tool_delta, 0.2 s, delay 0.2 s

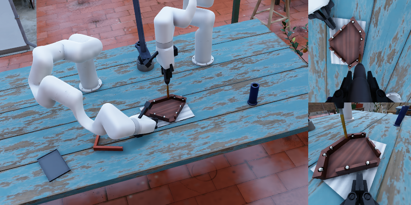R -82 1082 1074, 55 52 65, 76 0 -65, 0. L -9 923 1242, 1 100 0, -43 1 90, 33. Camera 1113, -5 67 74, 100 7 0

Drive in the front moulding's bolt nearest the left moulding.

R491498505500499501500 L501500482500499500467
